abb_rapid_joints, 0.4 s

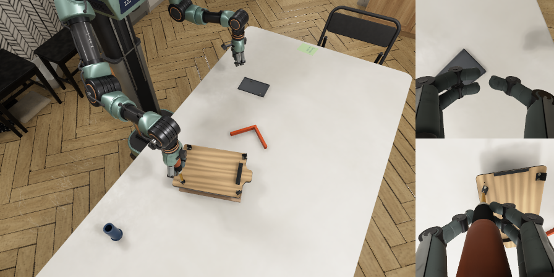R joints 29 27 72 27 -103 -111, 545 -429 229, 0 5 -100, -24 97 5, 18, tips 0 -22 145, 12 14 146, -12 13 146. L joints 1 3 100 3 -101 -40, 423 254 135, 0 1 -100, -76 66 1, 11, tips 0 14 130, 12 -14 131, -12 -14 131. Torso joints 869. Base. Camera 909 -742 1088, -32 45 -83, 85 52 -5
T_ROB_R: MoveAbsJ [28.6,27.0,72.4,27.0,-102.8,-111.4], vmax, fine, tool0;
T_ROB_R: g_MoveTo 18.4;
T_ROB_R: Set_thumb [0.0,-21.8,144.7];
T_ROB_R: Set_index [11.5,14.5,146.3];
T_ROB_R: Set_middle [-11.5,12.8,145.9];
T_ROB_L: MoveAbsJ [0.9,3.0,100.1,2.9,-101.0,-40.5], vmax, fine, tool0;
T_ROB_L: g_MoveTo 11.0;
T_ROB_L: Set_thumb [0.0,14.4,129.8];
T_ROB_L: Set_index [11.5,-13.7,131.0];
T_ROB_L: Set_middle [-11.5,-13.7,130.8];
Set_torso [869.5];
Set_base [0.0,0.0,0.0];

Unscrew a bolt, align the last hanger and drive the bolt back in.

T_ROB_R: MoveAbsJ [28.0,26.7,71.3,26.7,-101.2,-111.8], vmax, fine, tool0;
T_ROB_R: g_MoveTo 3.8;
T_ROB_R: Set_thumb [0.0,9.4,129.5];
T_ROB_R: Set_index [11.5,-10.5,133.5];
T_ROB_R: Set_middle [-11.5,-13.0,132.8];
T_ROB_L: g_MoveTo 10.7;
T_ROB_L: Set_index [11.5,-13.8,131.0];
T_ROB_L: Set_middle [-11.5,-13.1,131.1];
Set_base [0.0,-0.1,0.0];
